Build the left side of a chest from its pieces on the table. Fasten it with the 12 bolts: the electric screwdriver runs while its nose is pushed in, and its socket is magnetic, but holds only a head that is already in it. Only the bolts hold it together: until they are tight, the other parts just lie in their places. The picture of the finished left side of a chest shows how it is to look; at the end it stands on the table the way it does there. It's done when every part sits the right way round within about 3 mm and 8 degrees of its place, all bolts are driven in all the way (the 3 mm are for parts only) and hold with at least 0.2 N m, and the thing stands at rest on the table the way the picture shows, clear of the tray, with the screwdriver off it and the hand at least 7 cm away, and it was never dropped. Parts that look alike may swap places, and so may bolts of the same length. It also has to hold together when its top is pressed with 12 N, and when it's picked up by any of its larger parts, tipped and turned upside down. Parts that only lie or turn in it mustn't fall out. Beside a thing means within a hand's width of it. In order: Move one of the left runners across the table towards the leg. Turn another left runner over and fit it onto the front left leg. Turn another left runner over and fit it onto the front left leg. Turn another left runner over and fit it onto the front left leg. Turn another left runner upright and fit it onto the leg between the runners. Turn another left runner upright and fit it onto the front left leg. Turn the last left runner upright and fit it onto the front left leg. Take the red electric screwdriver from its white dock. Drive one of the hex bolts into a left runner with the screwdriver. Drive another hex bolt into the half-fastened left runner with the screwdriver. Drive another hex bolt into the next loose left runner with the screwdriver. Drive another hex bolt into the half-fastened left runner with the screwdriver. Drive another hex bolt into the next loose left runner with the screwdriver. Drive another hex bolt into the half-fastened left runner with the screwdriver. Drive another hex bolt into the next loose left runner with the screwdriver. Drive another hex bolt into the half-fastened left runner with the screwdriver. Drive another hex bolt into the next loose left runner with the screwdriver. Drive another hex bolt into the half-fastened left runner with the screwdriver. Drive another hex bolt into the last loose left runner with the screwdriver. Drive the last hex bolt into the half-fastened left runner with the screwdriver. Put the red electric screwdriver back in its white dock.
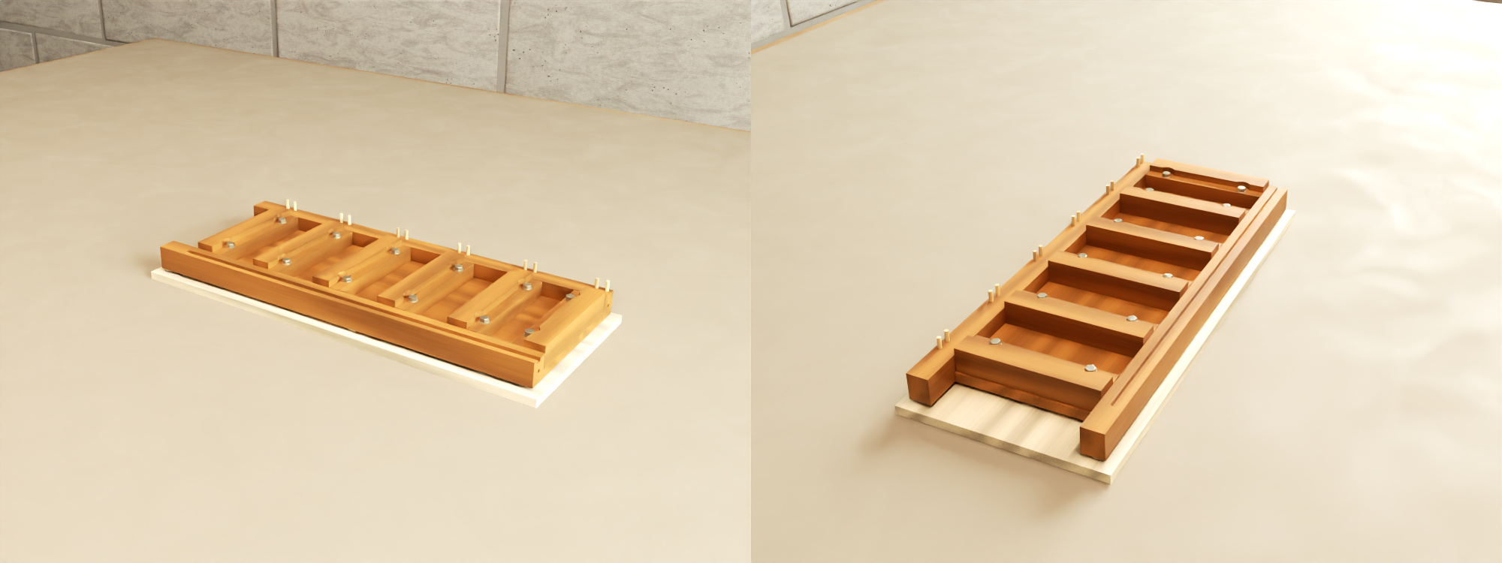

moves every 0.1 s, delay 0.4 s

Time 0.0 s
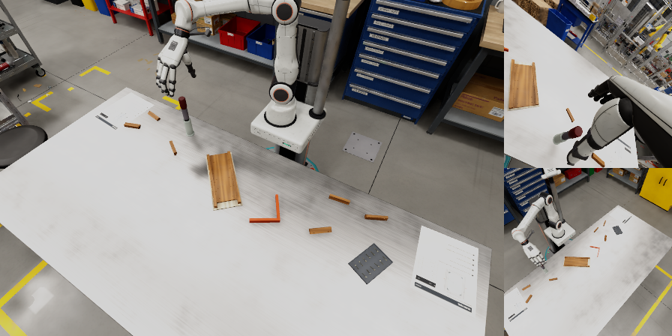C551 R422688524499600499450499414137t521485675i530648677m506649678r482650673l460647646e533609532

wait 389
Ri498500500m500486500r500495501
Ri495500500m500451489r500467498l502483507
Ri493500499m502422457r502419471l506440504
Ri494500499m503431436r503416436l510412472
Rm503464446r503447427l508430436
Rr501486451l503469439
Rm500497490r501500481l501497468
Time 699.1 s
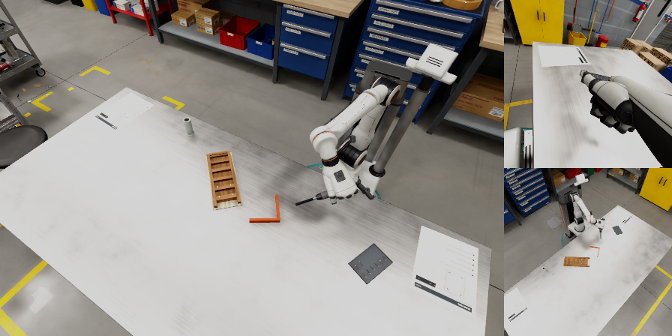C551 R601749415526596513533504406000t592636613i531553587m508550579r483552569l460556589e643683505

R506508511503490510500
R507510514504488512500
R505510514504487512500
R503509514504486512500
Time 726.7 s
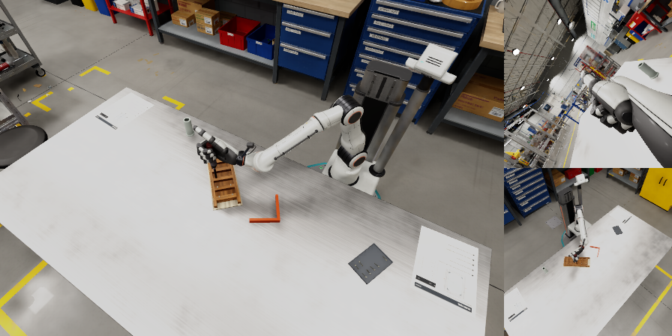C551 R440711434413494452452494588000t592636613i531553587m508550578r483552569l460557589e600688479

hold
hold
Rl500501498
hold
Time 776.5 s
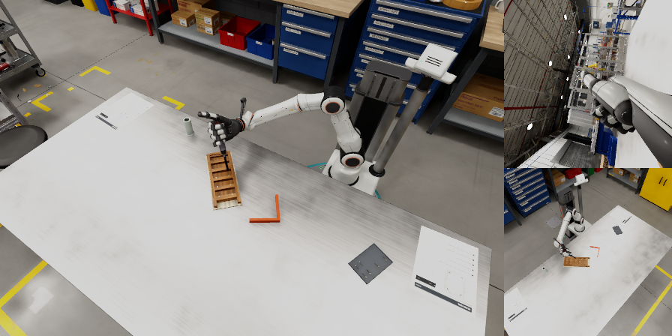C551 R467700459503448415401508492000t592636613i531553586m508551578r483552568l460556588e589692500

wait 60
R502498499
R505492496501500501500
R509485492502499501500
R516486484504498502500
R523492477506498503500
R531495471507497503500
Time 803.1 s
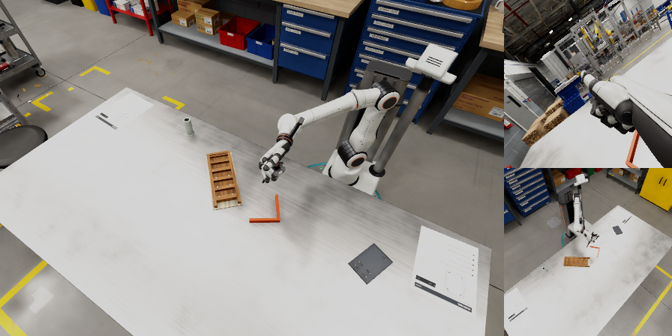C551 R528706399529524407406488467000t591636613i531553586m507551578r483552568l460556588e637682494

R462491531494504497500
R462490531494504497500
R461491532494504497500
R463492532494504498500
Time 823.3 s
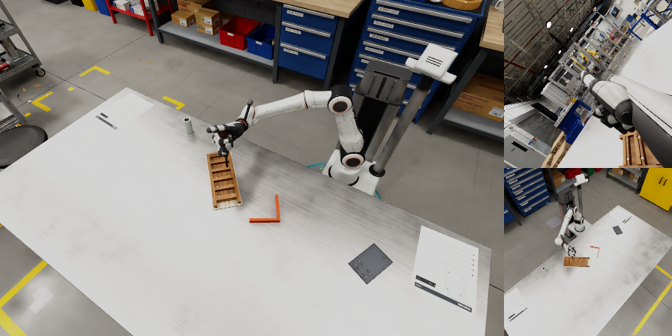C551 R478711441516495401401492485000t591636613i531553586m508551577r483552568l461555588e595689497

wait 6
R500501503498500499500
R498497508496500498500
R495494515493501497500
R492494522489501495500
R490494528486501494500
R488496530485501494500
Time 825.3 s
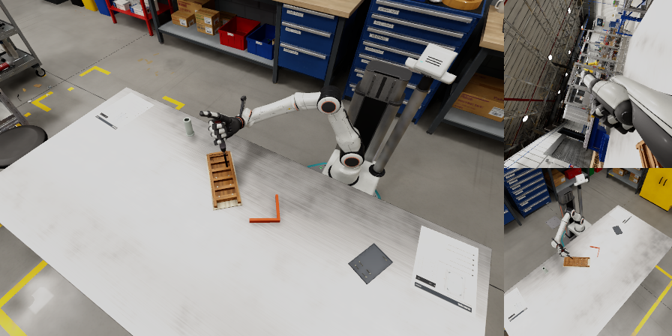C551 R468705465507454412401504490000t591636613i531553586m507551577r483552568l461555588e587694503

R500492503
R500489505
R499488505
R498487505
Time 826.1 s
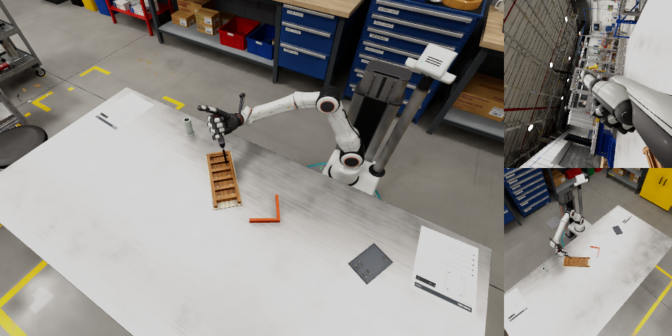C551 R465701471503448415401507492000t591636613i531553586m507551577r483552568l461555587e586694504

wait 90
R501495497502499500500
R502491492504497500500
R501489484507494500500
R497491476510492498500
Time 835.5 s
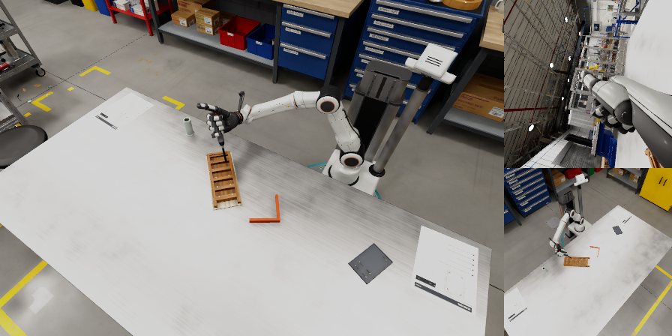C551 R464699472503448415401507492000t591636613i531553586m507551577r483552568l461555587e586694504

R495493472513491496500
R495495469515491496500
R496499468515492496500
R497503468515494495500
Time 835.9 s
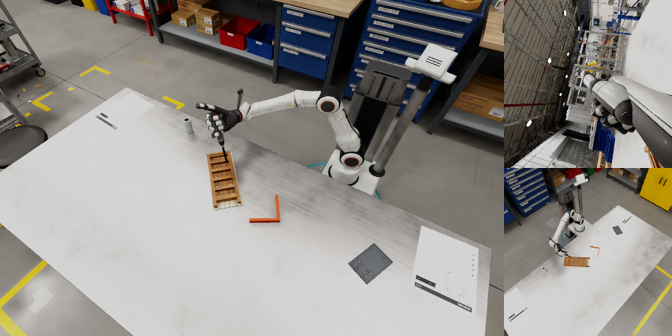C551 R465697468507452413401508487000t591636613i531553586m507551577r483552568l461555587e586694504

R501504466515495495500
R506506462516495494500
R515507460514495494500
R526507461509495494500
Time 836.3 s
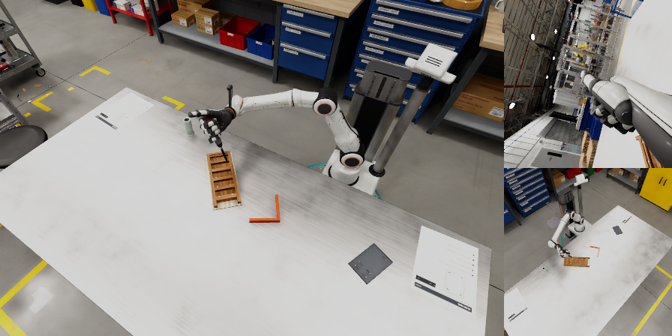C551 R462697454518469407405518476000t591636613i531553586m507551577r483552568l461555587e582696502

R534507462507494494500
R536506462507493495500
R536505462507493496500
R536507462507493496500
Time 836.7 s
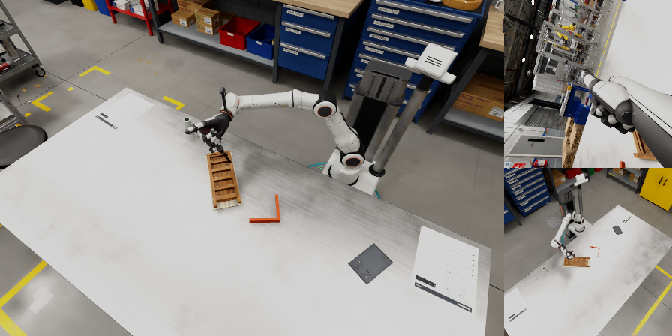C551 R465701438524486404409532472000t591636613i531553586m507551577r483552568l461555587e582696498

R537507463507493497500
R538505464507492497500
R539505464508492497500
R538507465508492498500
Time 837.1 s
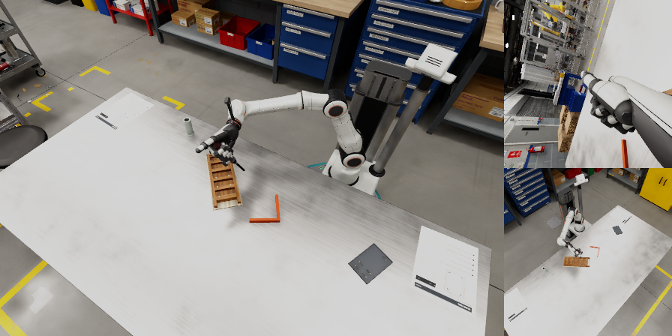C551 R480705421532491406415542467000t591636613i531553586m507551577r483552568l461555587e591691493

R537508465508492498500
R537508464509492499500
R537510463510492499500
R535511463512492500500
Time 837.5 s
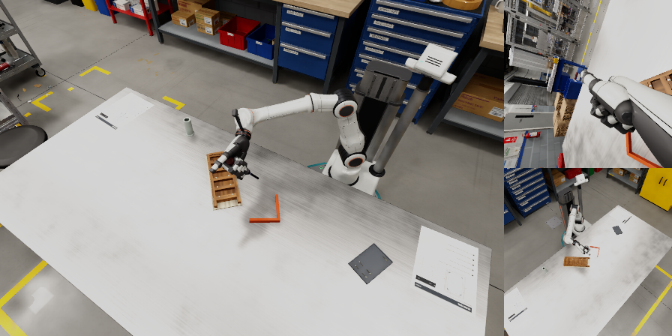C551 R496709404541497409422550463000t591636613i531553586m507551577r483552568l461555587e599687489

R534513463513493500500
R534513463512493501500
R536513465512493501500
R537514467512494502500
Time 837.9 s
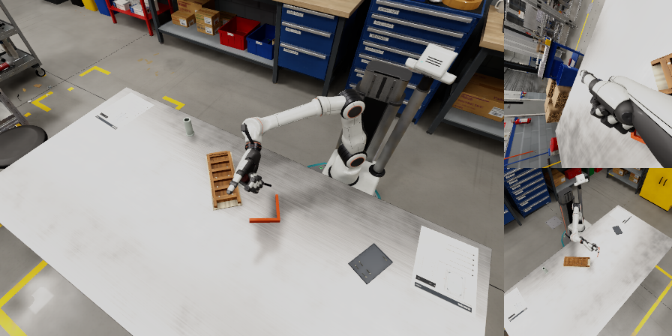C551 R515715386553506415429558460000t591636613i531553586m507551577r483552568l461555587e604686485

R538514469512494503500
R540514471512493503500
R540515474512494504500
R541516476511494504500
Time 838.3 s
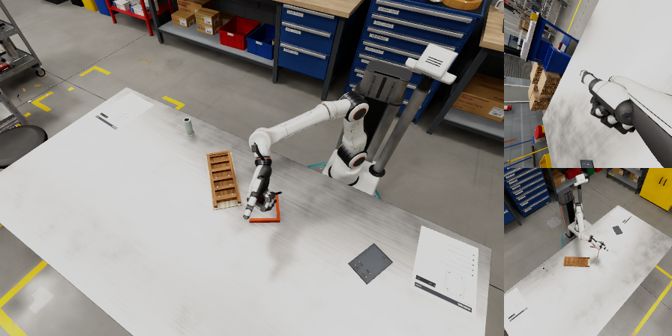C551 R528721372561518423433564462000t591636613i531553586m507551577r483552568l461555587e606686481

R542516476511494505500
R543516476511494506500
R544515475510494506500
R544514476509494507500
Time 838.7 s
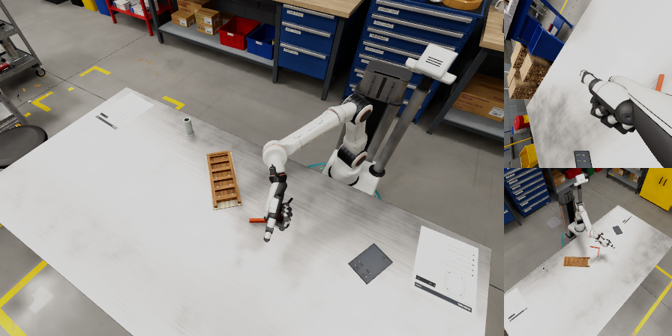C551 R546729359567532433434567467000t591636613i531553586m507551577r483552568l461555587e609685477

R546514476509494508500
R545514477508494509500
R546514478507494509500
R547513480506494510500
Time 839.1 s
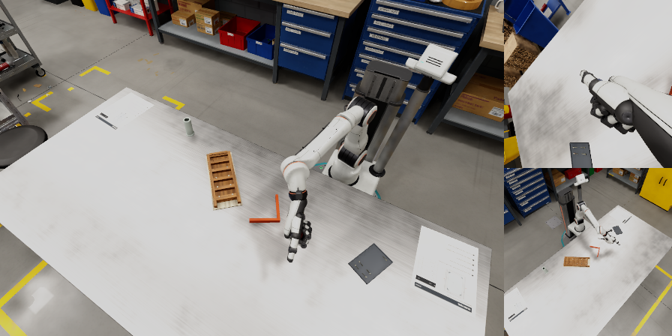C551 R565738348570546445432567470000t591636613i531553586m507551577r483552568l461555587e612685473

R548511481505495510500
R549509480504495511500
R549505480503494510500
R550502481502493507500
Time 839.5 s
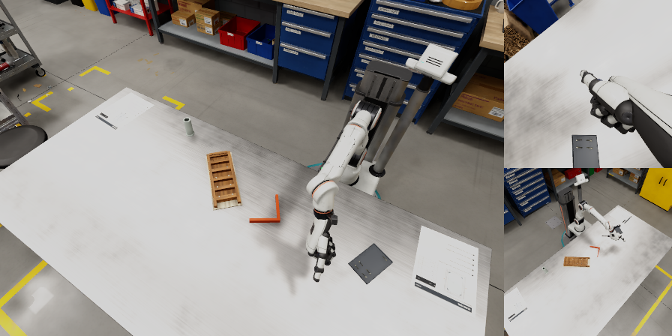C551 R585746337568559457428562471000t591636613i531553586m507551577r483552568l461555587e616686469

R550500483501492505500
R549499484500492505500
R549498484499493505500
R548498483498493504500
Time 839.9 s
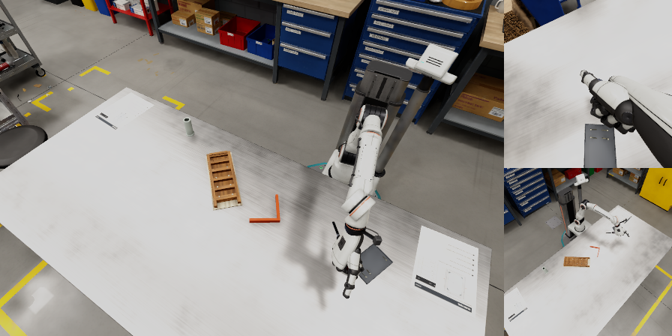C551 R606751329562571467422553468000t591636613i531553586m507551577r483552568l461555587e621687464

R548497482497493504500
R546498482498493504500
R546499483498493504500
R548501483497494504500
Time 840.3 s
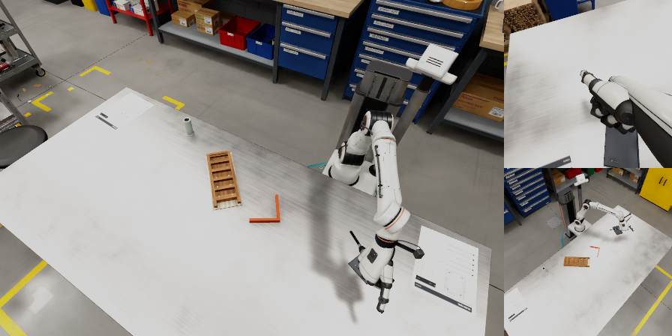C551 R628752321560576474422547459000t591636613i531553586m507551577r483552568l461555587e626688458

R546503483496496505500
R539507483495498508500
R526509486493500512500
R515510491491503515500
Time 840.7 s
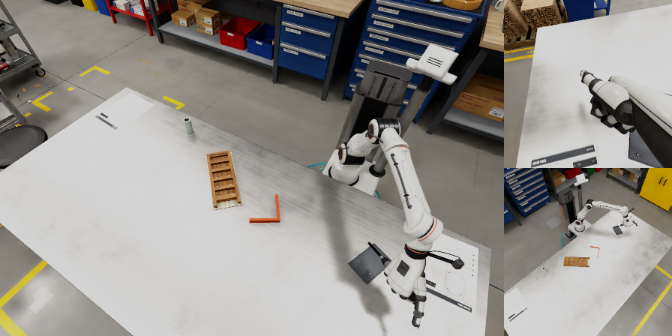C551 R649753312558579478425541449000t591636613i531553586m507551577r483552568l461555587e631692451

R508510495491503515500
R506511497492502513500
R504512499495501510500t496502499
R503514501498501506500t493503499
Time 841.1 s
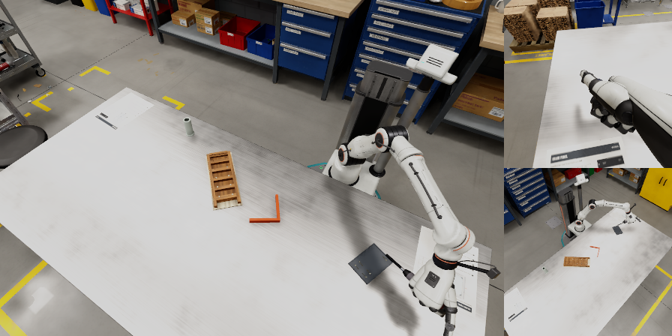C551 R666757304549583474423528443000t591636613i531553586m507551577r483552568l461555587e638695446

R502512501500501503500t493504499
R501508501501500502500t492503499
R500503502t493503499
Rt497501499
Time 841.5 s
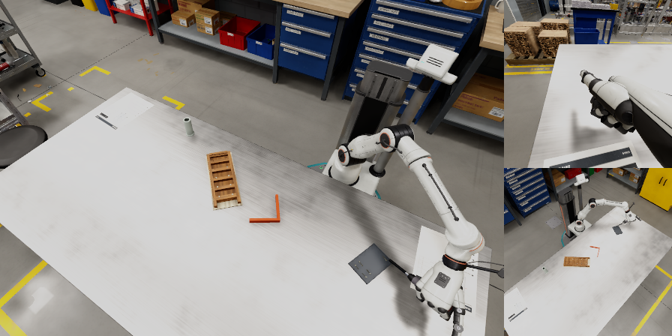C551 R668763301532587464418506443000t591636613i531553586m507551577r483552568l461555587e643695447

R499498502501500501500t504498501
Rt509496501
Rt509496502
R499498501501500501500
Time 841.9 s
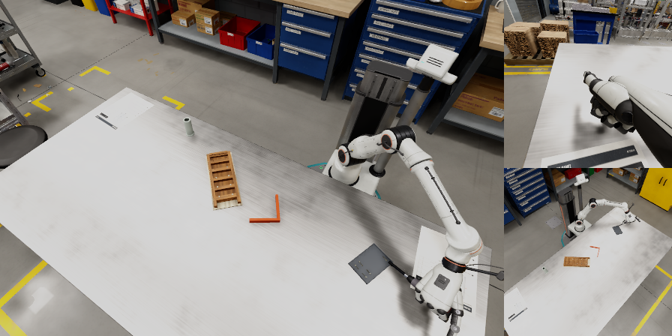C551 R669767301530588463418504443000t581640612i531553586m507551577r483552568l461555587e644696446

Rt497502500
Rt494503499
hold
Rt500500499
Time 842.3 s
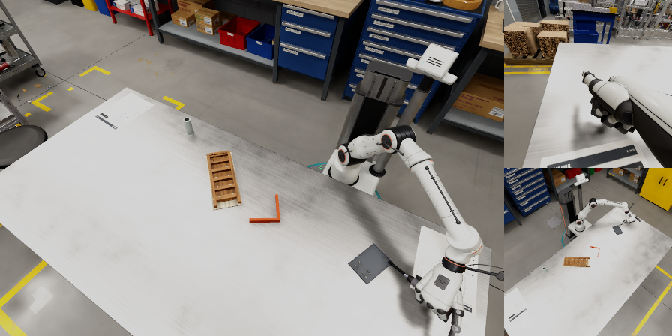C551 R669767301530588464418504443000t588637613i531553586m507551577r483552568l461555587e644696446

Rt506497501
hold
hold
hold
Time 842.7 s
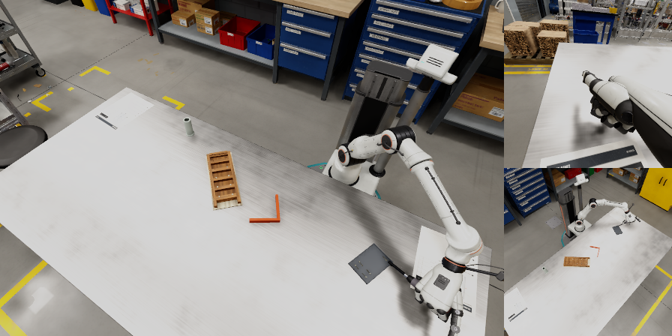C551 R669768301529588464418504443000t585639612i531553586m507551577r483552568l461555587e644696446

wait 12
R499499503
R498500504
R498500504
R497499504
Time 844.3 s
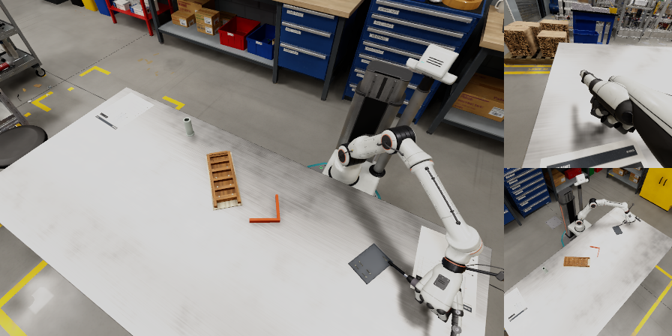C551 R669768301529588464418504443000t592636613i531553586m507551577r483552568l461555587e644696446

R497499504
R498499504
R499499503
R499499503
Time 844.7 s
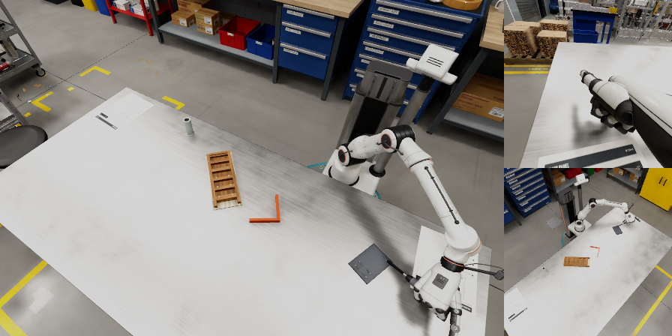C551 R668768302529588464418504443000t592636613i531553586m507551577r483552568l461555587e644696446

hold
R499498503
R498498503
R498499503
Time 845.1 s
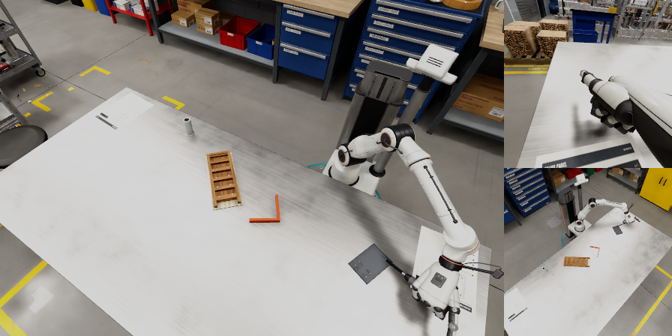C551 R668769303529588464418504443000t592636613i531553586m507551577r483552568l461555587e643695447

R498499503
R498498503
R498498504
R497498506
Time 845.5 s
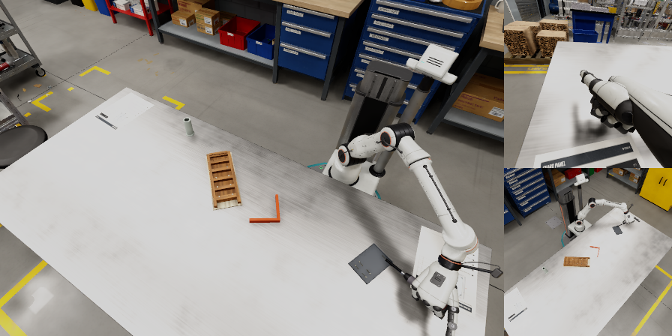C551 R667769304529588464418504443000t592636613i531553586m507551577r483552568l461555587e643695448

R496498507
R496498507
R496498508
R496497508
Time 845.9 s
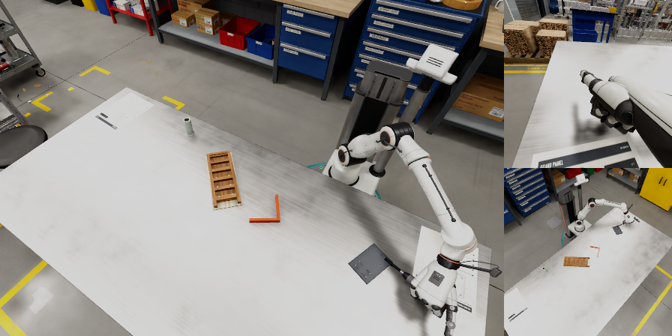C551 R667769305529589464418504443000t592636613i531553586m507551577r483552568l461555587e643694449

R495498508
R495499509
R495499510
R496498509
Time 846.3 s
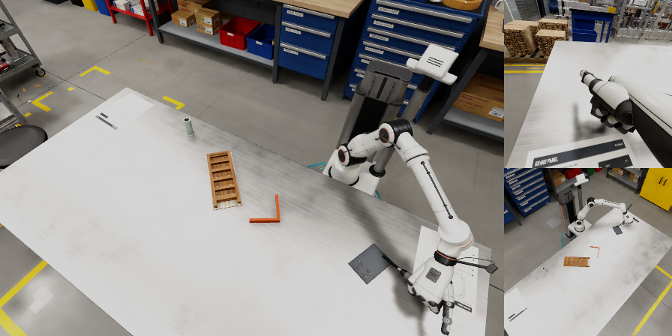C551 R665769308529589464418504443000t592636613i531553586m507551577r483552568l461555587e642693451

R496498508
R497497507
R497498507
R497498506
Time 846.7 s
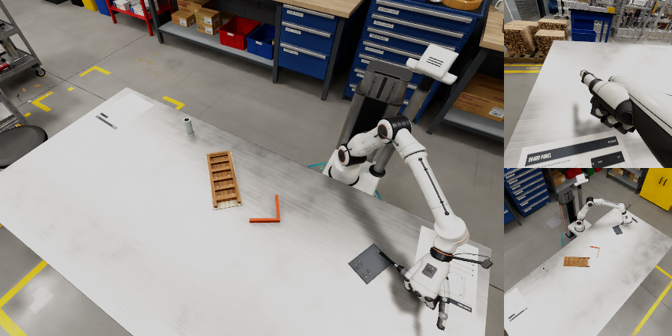C551 R663769312529589464418504443000t592636613i531553586m507551577r483552568l461555587e641690455

R498498504
R498498503
R498497503
hold
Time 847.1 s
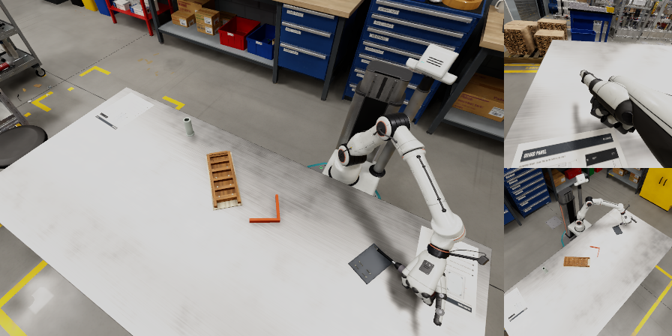C551 R662769314529589464418504443000t592636613i531553586m507551577r483552568l461555587e640690457

R499498502
hold
R500497502
R500496502
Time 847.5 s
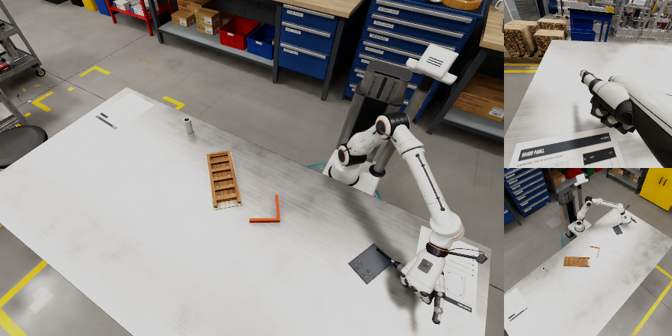C551 R661769315529588464418504443000t592636613i531553586m507551577r483552568l461555587e640689458

R500496502
R499496502
hold
R499497502
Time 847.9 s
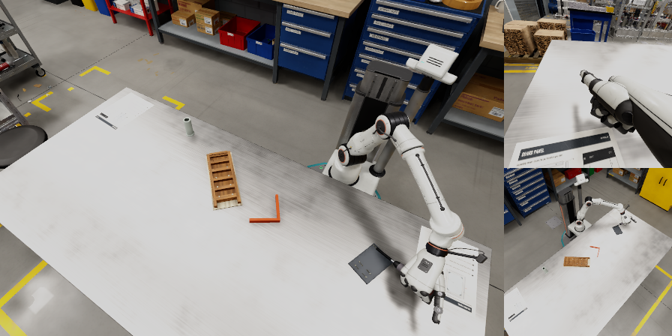C551 R661769315529589464418504443000t592636613i531553586m507551577r483552568l461555587e640689458

R500497500
R501497499
R502497498
R502497497
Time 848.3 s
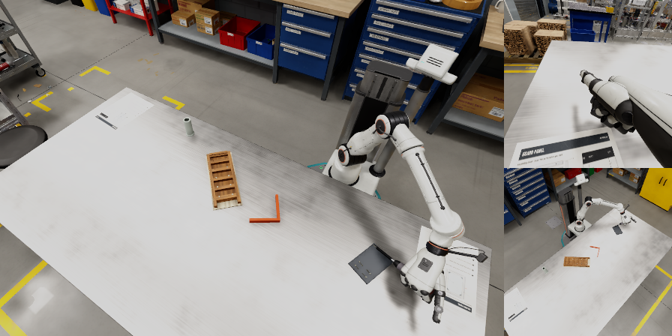C551 R661768315529589464418504443000t592636613i531553586m507551577r483552568l461555587e639689459

R501497497
R501497498
hold
hold
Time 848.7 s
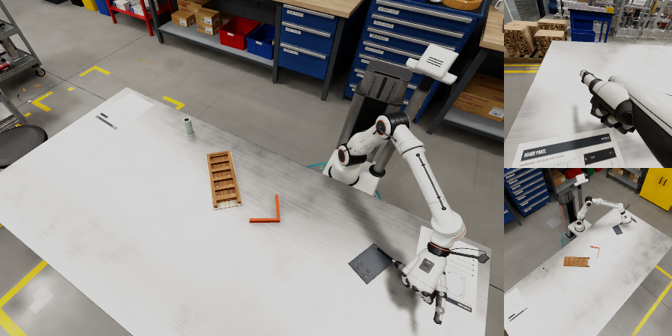C551 R662768314529588464418504443000t592636613i531553586m507551577r483552568l461555587e640689458

hold
hold
hold
hold
hold
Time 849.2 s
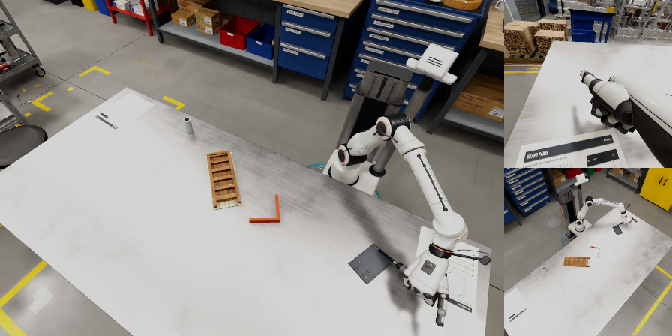C551 R662767313529588464418504443000t592636613i531553586m507551577r483552568l461555587e640690457

hold
hold
hold
hold
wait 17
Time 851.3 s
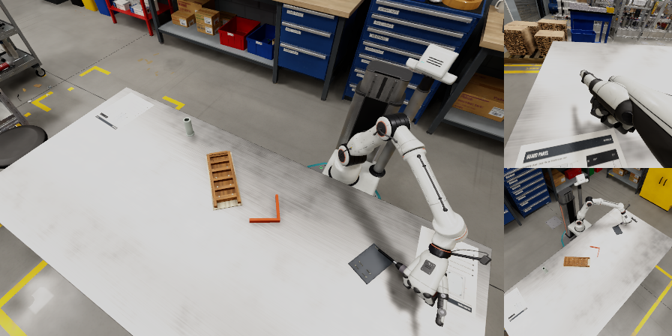C551 R662767313529588464418504443000t592636613i531553586m507551577r483552568l461555587e640690457

hold
hold
hold
hold
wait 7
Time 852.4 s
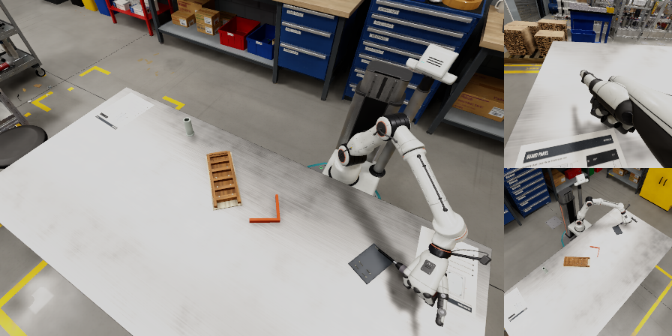C551 R662767313529588464418504443000t592636613i531553586m507551577r483552568l461555587e640690457

R499496501
R498487502
R495478503
R489472506499501500500
R482472509498501500500
R473475514496501499500
R465478517495502499500
R460479520494502499500
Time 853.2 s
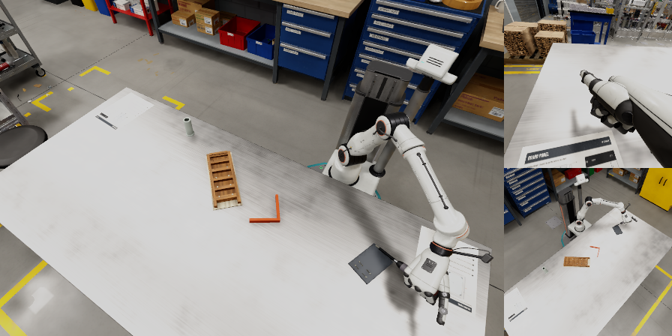C551 R661763313529588464418504443000t592636613i531553586m507551577r483552568l461555587e640689458

R456479523494503499500
R455480525494503498500
R455481525494503498500
R454482525494503499500
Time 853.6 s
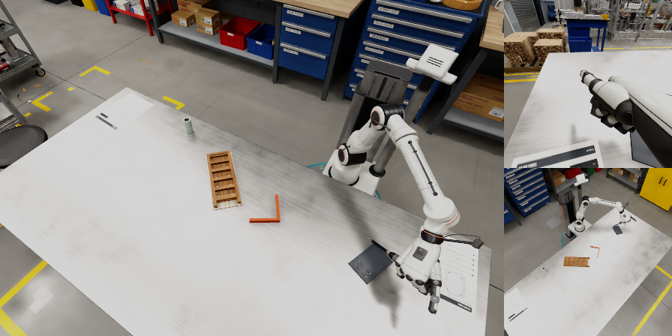C551 R650752318530585457417502445000t592636613i531553586m507551577r483552568l461555587e635685469

R453482525494503499500
R454483525494503499500
R455485525494503499500
R456486525495503499500
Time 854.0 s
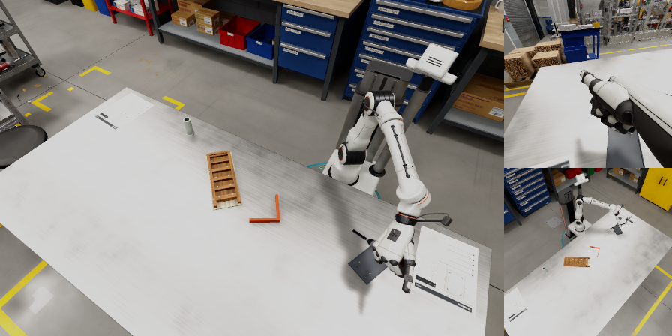C551 R631744328532578446415499448000t592636613i531553586m507551577r483552568l461555587e631682485

R456486525495503499500
R460486523495503499500
R465487522495502499500
R467488521496502499500
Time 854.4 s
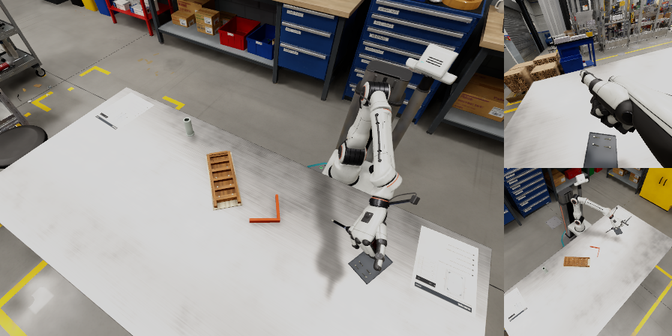C551 R609736339532570436412496452000t592636613i531553586m507551577r483552568l461555587e632682502

R467489520496502499500
R468490520497502500500
R466488522496502500500
R463488524495502499500
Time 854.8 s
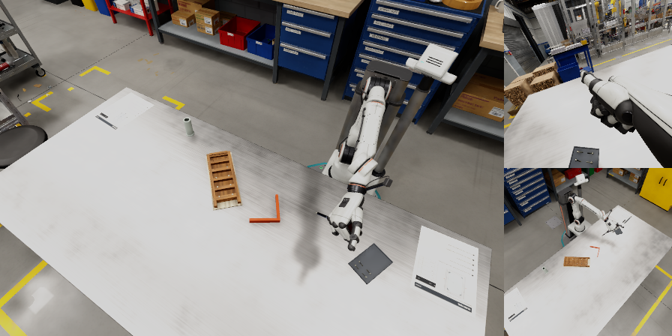C551 R594730348531563429411494455000t592636613i531553586m507551577r483552568l461555587e636683507

R458490527495502498500
R456489528495502499500
R455487529494503499500
R456487529494503499500
